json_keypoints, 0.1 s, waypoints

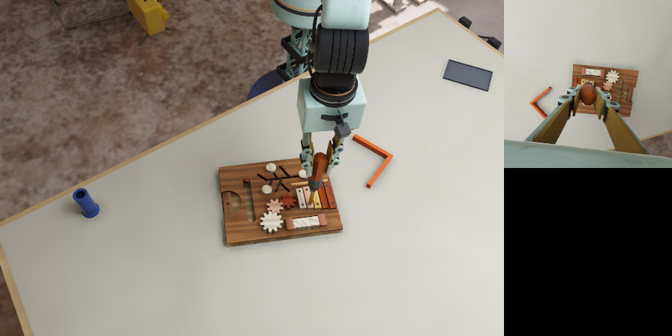R 683 -500 229, 4 -3 -100, -46 -89 1, 33. Base. Camera 1098 -937 1103, -47 29 -83, 54 84 -1
{"arm": {"points": [678.3, -496.1, 348.7, 695.0, -476.0, 228.6, 670.7, -523.2, 229.1]}, "base": [0.0, 0.0, 0.000]}

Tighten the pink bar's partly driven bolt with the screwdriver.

{"arm": {"points": [676.2, -496.7, 350.4, 686.8, -491.3, 230.6, 677.7, -509.1, 230.6]}, "base": [-0.2, 0.1, 0.000]}
